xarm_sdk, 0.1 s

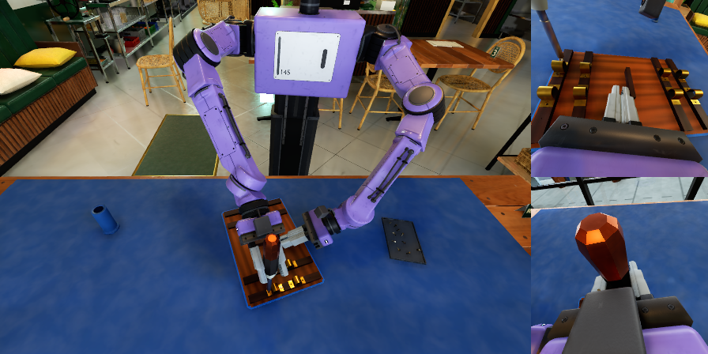R 746 -53 140, 79 37 -49, 43 -91 0, 35. L 595 -23 31, 22 -86 -47, -97 -25 0, 5. Base. Camera 989 -58 634, -74 -5 -68, -9 100 2
right.set_servo_cartesian([745.7, -53.2, 140.1, -179.9, -60.7, 25.1])
right.set_gripper_position(317)
left.set_servo_cartesian([594.6, -23.2, 30.7, 179.9, -62.2, -75.3])
left.set_gripper_position(41)
base.move(0.0, 0.0, 0.0)

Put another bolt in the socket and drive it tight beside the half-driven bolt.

right.set_servo_cartesian([745.2, -53.9, 136.9, -179.8, -60.8, 25.0])
right.set_gripper_position(236)
left.set_servo_cartesian([594.3, -23.2, 31.0, 180.1, -62.2, -75.5])
left.set_gripper_position(66)
